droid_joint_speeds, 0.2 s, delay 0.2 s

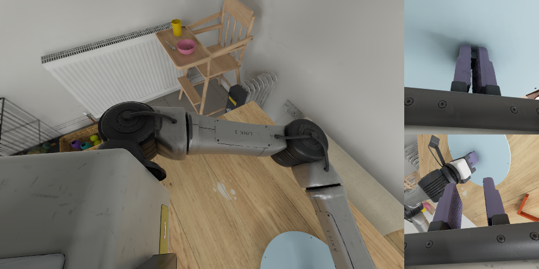R joints -19 122 16 119 138 -43 46, 450 -310 303, 24 51 -83, -36 -75 -56, 30. L joints 80 2 -97 88 -98 78 -98, 448 -115 67, -3 -7 -100, -10 -99 7, 7. Torso joints 501. Base. Camera 165 66 633, 4 49 -87, 100 -8 0

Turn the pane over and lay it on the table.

[-0.08, 0.04, 0.01, 0.00, 0.01, 0.08, -0.01, 0.68, -0.10, -0.04, -0.08, -0.10, -0.07, -0.06, -0.02, 1.00, -0.002, 0.000, 0.000, 0.00]
